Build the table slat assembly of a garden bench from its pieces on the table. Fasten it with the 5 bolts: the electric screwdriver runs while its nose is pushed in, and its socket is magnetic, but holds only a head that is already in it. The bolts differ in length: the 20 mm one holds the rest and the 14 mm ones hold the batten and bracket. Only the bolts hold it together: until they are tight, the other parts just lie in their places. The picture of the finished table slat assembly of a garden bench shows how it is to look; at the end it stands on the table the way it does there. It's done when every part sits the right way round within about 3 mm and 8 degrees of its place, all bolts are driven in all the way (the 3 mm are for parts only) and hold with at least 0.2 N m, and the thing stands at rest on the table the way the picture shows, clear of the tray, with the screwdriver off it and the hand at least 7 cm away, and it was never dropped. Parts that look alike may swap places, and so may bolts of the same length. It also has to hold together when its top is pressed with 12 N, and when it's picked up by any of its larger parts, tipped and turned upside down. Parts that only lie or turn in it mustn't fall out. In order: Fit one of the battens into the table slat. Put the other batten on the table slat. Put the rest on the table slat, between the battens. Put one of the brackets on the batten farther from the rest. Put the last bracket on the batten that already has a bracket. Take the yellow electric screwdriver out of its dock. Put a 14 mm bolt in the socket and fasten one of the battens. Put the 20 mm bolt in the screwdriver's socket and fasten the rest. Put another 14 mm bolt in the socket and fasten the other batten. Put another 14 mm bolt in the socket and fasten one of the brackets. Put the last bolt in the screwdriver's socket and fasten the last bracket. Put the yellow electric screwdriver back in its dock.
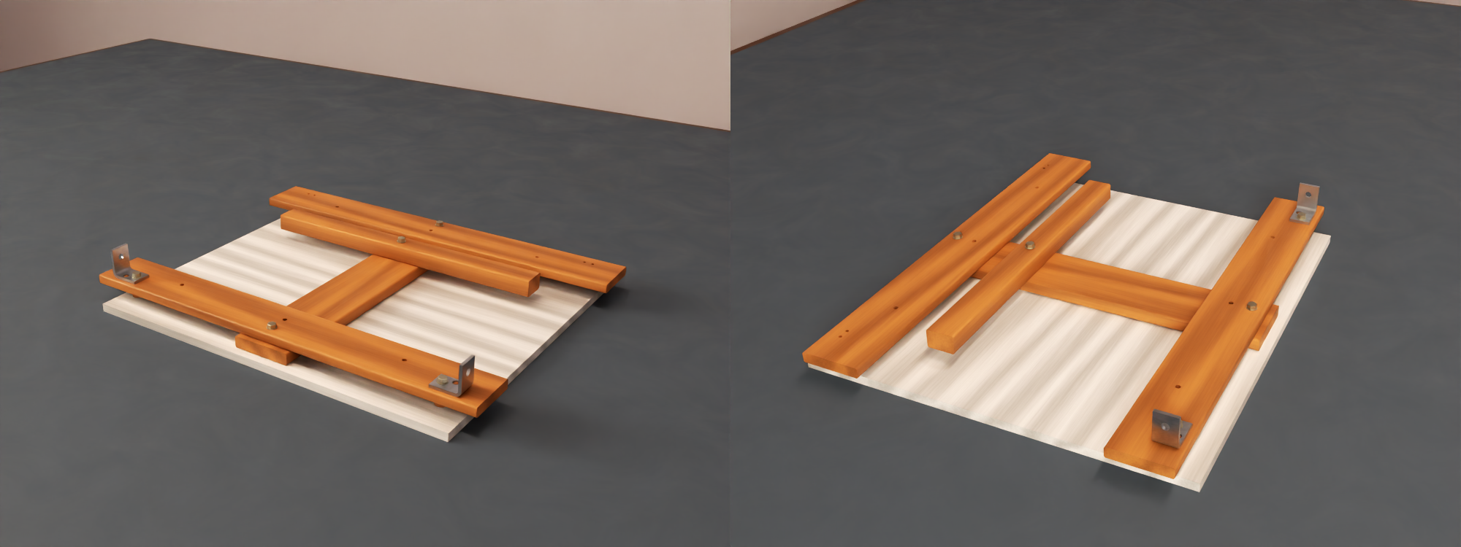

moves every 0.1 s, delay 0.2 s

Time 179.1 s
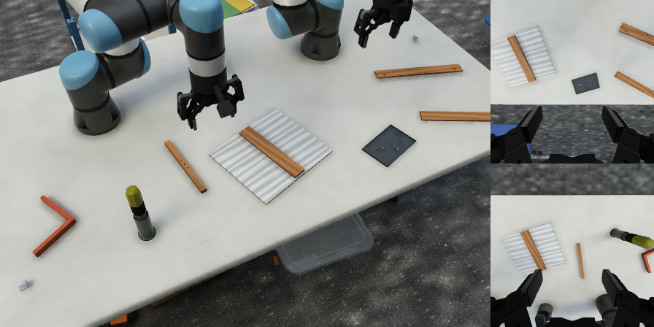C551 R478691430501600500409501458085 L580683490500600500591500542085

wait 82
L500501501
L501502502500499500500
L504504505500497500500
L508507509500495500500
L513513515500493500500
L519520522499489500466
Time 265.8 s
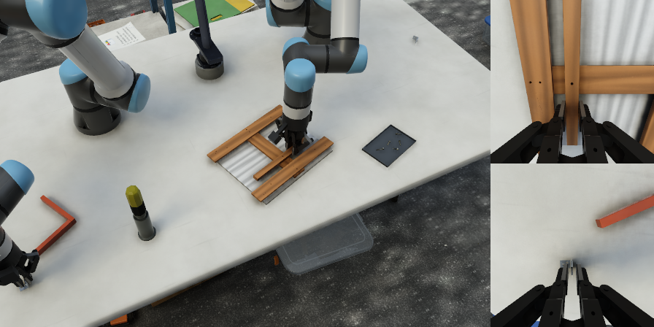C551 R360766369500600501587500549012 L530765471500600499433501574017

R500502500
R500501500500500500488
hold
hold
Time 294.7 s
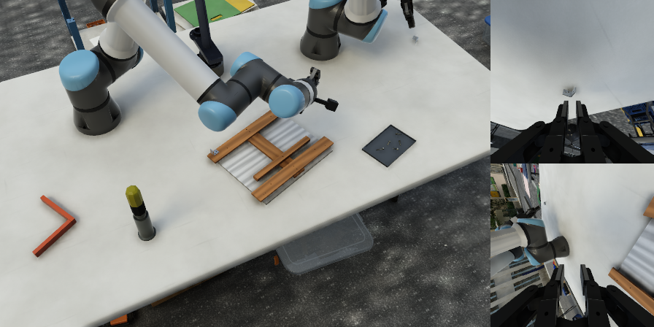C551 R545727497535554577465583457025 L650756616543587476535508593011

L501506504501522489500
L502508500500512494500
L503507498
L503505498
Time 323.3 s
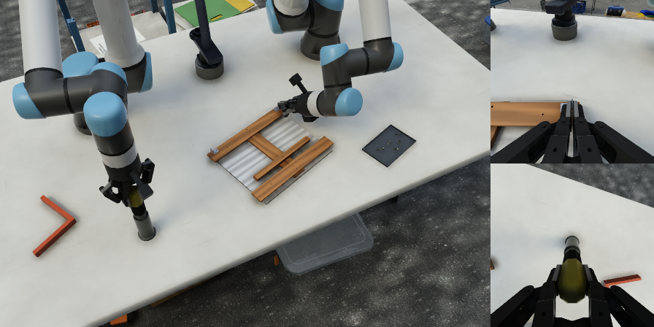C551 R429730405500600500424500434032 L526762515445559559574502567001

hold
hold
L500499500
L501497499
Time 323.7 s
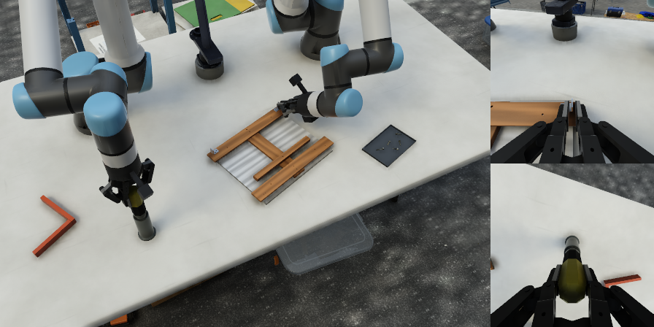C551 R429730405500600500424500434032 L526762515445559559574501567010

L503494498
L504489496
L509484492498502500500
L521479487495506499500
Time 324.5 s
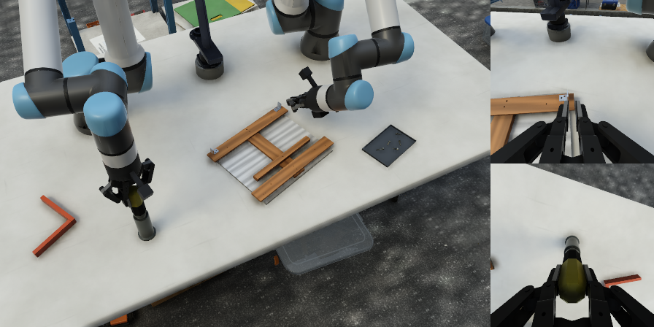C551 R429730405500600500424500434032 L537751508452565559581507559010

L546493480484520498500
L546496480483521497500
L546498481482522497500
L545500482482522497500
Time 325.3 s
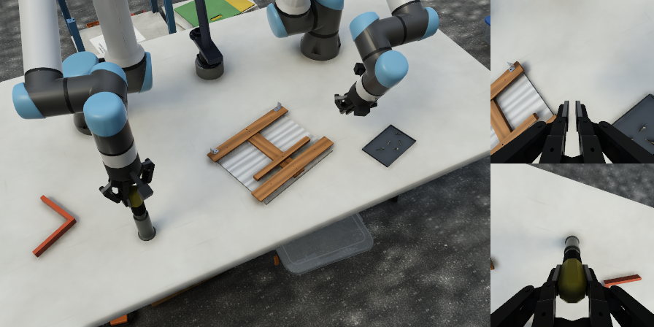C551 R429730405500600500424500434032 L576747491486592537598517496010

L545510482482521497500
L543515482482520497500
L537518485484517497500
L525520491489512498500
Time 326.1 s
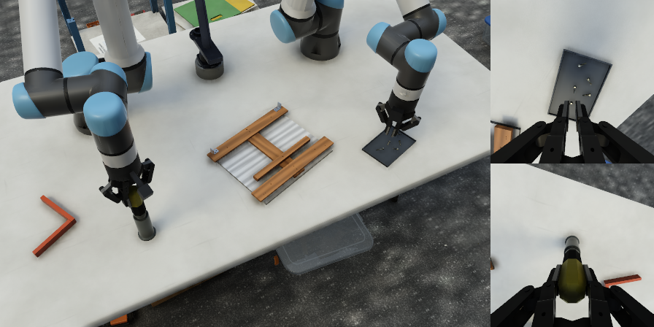C551 R429730405500600500424500434032 L605758480500600501585501448010

L500504500
hold
hold
hold
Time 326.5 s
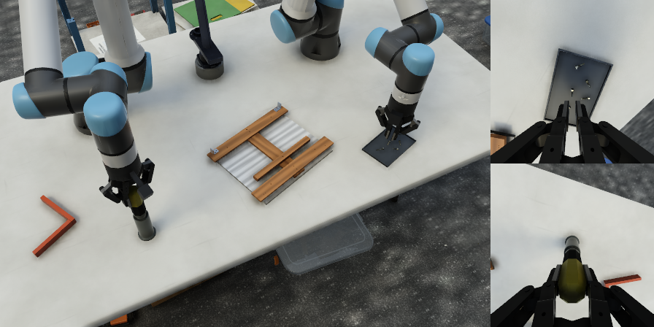C551 R429730405500600500424500434032 L605760480500600500585500447010

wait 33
L501499500500499500500
L502499500500497500500
L504498500500493500500
L506498500500490500500
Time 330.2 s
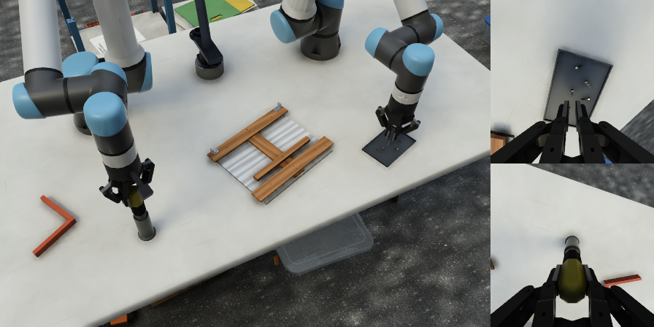C551 R429730405500600500424500434032 L606760480500600500586500449010

L509496499500487500500
L511495499500484500500
L511495499500483500500
L511496499500483500500
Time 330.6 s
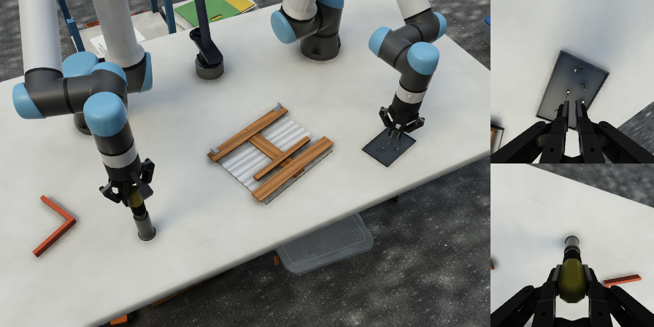C551 R429730405500600500424500434032 L609759479500600500594500467010

L511499500500484500500
L510501500500485500500
L506504500500490500500
L502507500
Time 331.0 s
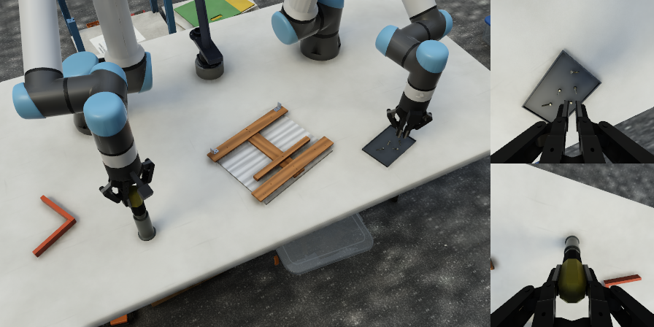C551 R429730405500600500424500434032 L614758479500600500600500491010

L500506500
L500504500
hold
hold
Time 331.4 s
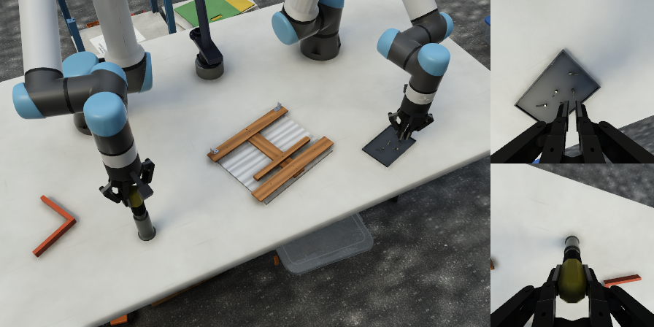C551 R429730405500600500424500434032 L614760479500600500600500494010

hold
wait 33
L500500500500501500500
L498499500500504500500
L496498501500508500504
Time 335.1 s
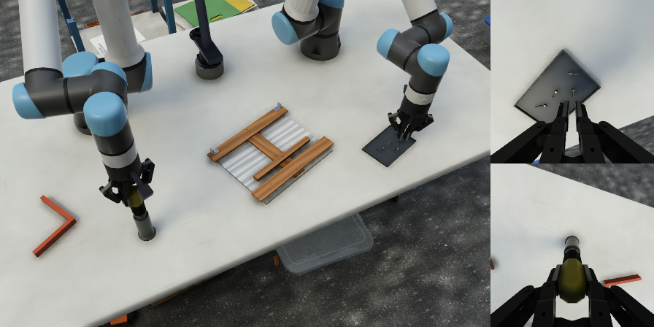C551 R429730405500600500424500434032 L614760479500600500600500493010

L494497501500514500500
L492497501500520500497
L490496501500525500500
L489496501500529500500
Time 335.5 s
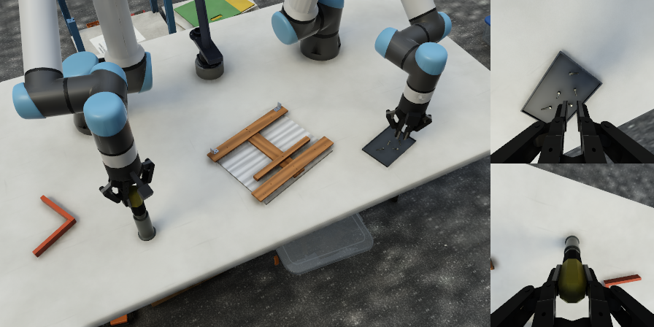C551 R429730405500600500424500434032 L612759480500600500596500473013

L488496501500530500500
L487497501501531500500
L487499501501530500500
L489503501500526500500
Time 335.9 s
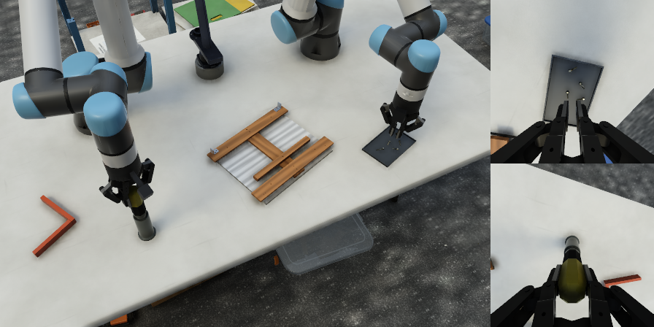C551 R429730405500600500424500434032 L607758480500600500575500434011

L494507500500514500500
L498508500500504501500
L500506500
L500503500
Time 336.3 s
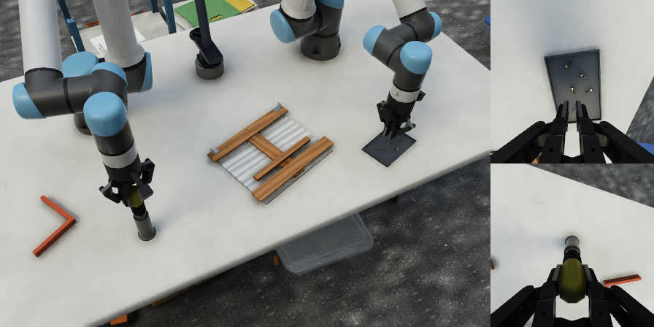C551 R429730405500600500424500434032 L604760480500600500557500418011

hold
hold
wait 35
L500502500500499500500
L500505500
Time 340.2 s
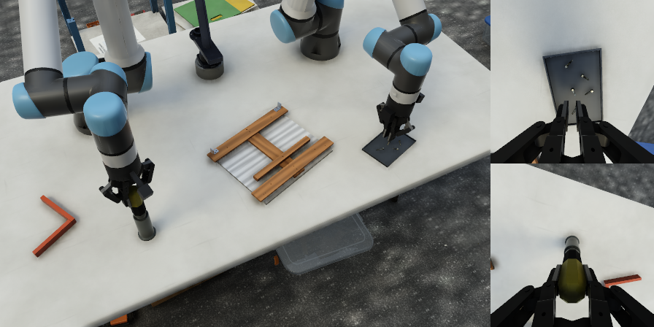C551 R429730405500600500424500434032 L604761480500600500557500418011

L500506500500498500500
L501505499
L501505499500498500500
L500505500500498500500
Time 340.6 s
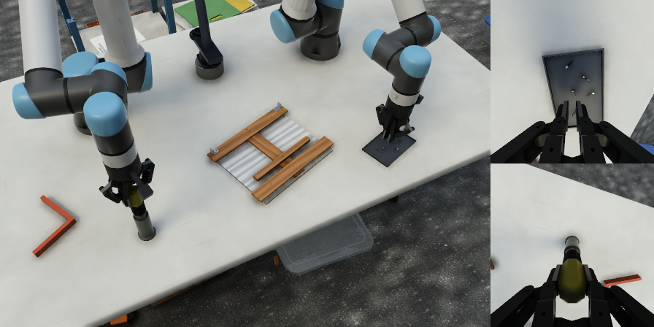C551 R429730405500600500424500434032 L604763480500600500559500419011

L500505500500498499500
L500504499500498499500
L500504499500498500500
L500505500
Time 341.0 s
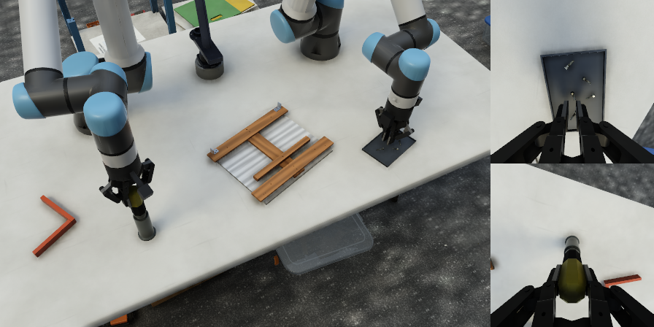C551 R429730405500600500424500434032 L604765480500600500562500421011

L500505500500499500500
L500505500
L500505500
L500505500
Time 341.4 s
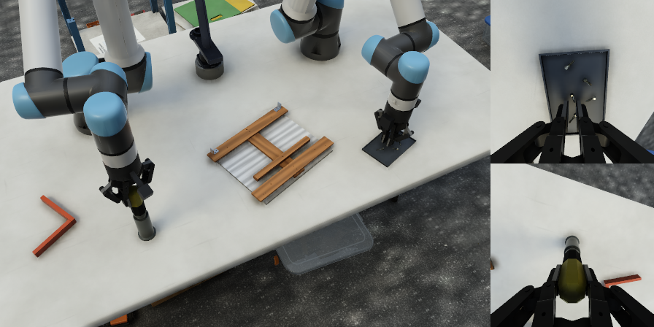C551 R429730405500600500424500434032 L604767480500600500563500422011

L500503500
L500502500
L500502500
hold
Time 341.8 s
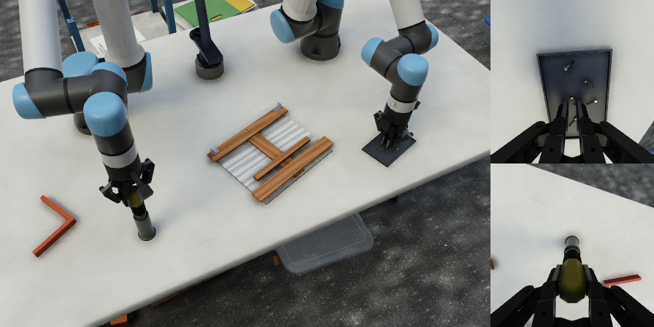C551 R429730405500600500424500434032 L604768480500600500563500422011

R500500500 L500500500
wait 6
L500499500
hold
L500500500
hold
hold
L500500500500500500489
hold
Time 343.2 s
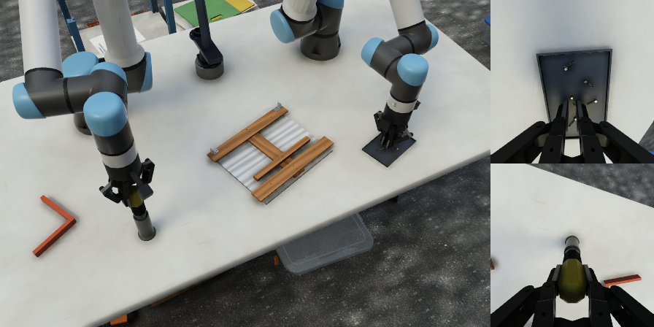C551 R429730405500600500424500434032 L604768480500600500563500422011

hold
hold
hold
hold
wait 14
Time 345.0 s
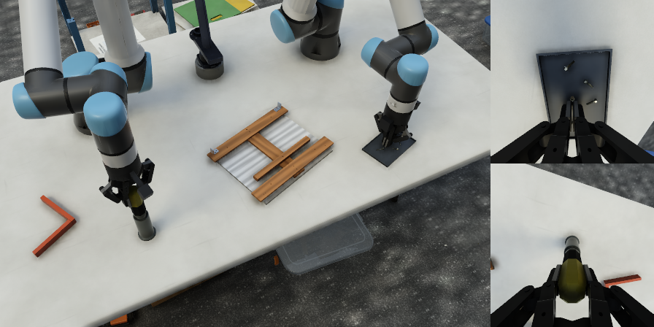C551 R429730405500600500424500434032 L604768480500600500563500422002

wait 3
R500499500
R500497500 L500498500
R501493500 L500495500
R501486500 L499491500
R500479500 L495488500502497500500
R500473500 L484485499505491500500
R500470500 L473485497509485500500
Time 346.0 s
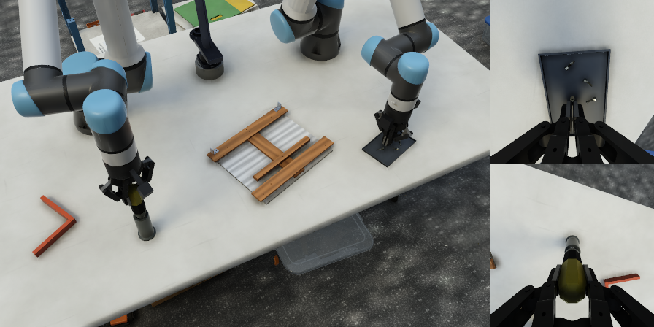C551 R429728405500600500424500434032 L604766480500600500563500422002

R499465500 L463488497512480501500
R501461503 L457492497513477501500
R507463513499500498500 L455493497514476501500
R514470524497500496500 L456494496514476501500
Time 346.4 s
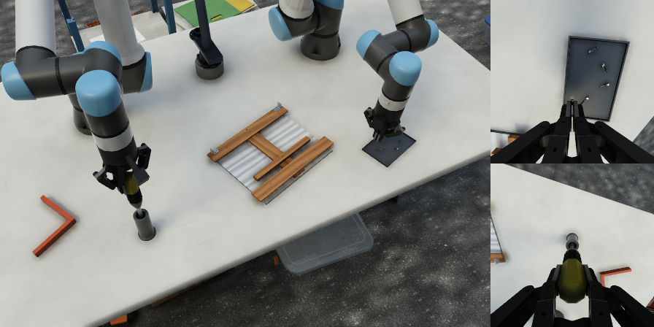C551 R429713405500600500424500434032 L591760479498599514580510441002

R521481534496500494500 L457496496514476502500
R525491542496500493500 L456497496514476502500
R526497545496500493500 L455498497514475502500
R527498546495500493500 L455498497514475501500
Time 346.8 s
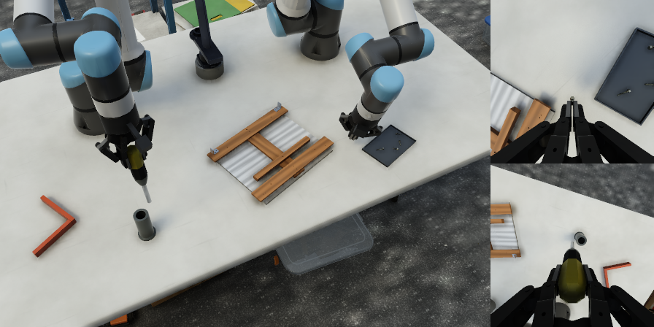C551 R436702417506600495424502434032 L571758478490594532595518476002

R526500545495500493500 L456498496514476502500
R527500545496500493500 L455498495514475502500
R526501544496500493500 L455497495514475502500
R526501544496500492500 L454496495513476502500
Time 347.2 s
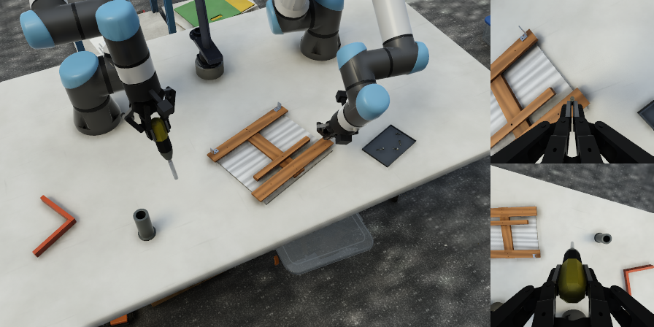C551 R448702437516598487425504434032 L552757476475586544597520516002

R526501544496500492500 L454497494513476502500
R527501545495500492500 L453497495513475501500
R527502544495499493500 L453496496513475501500
R526504543496499493500 L455494498512477502500
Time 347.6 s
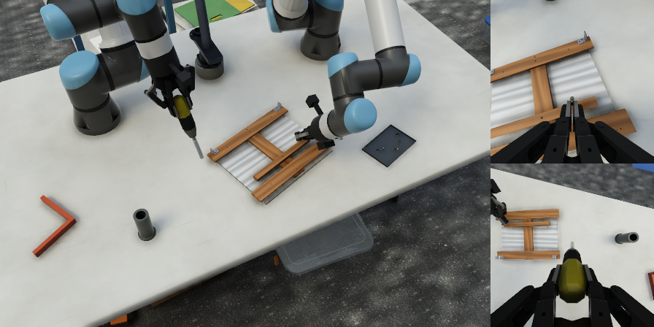C551 R458702454525595482425507434032 L534755475460578548586514548002

R526505543496500492500 L461493499510480502500
R527505543495500492500 L468492500508484502500
R527507540495500493500 L479492500505490502500
R526509536496499493500 L488493501503495501500
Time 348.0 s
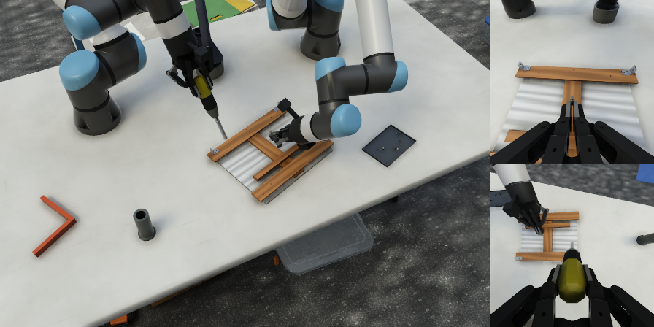C551 R472704476536590474426510434032 L513752474443568545563502577002

R523509529497499494500 L494495502
R519509521498500496500 L497498502500499501500
R513510510
R507509502
